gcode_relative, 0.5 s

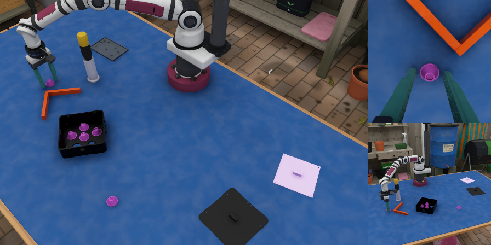R 401 -380 19, 0 0 -100, 100 0 0, 46. Camera 776 697 961, -47 -44 -77, -68 73 0

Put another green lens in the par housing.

G91 G1 X-0.3 Y-0.1 Z-4.0
